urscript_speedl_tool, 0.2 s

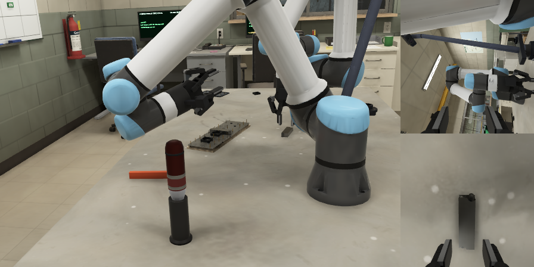R 288 402 1366, 1 100 0, 90 0 -43, 38. L 26 209 1105, 80 -26 54, 21 97 14, 46. Camera 463, -2 31 95, 100 5 0

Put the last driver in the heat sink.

speedl(in_tool([0.000, -0.003, 0.076, 0.00, 0.01, 0.04]), a=5) # right
rq_move(142) # right
speedl(in_tool([0.000, 0.000, 0.000, 0.00, 0.00, 0.00]), a=5) # left
rq_move(118) # left
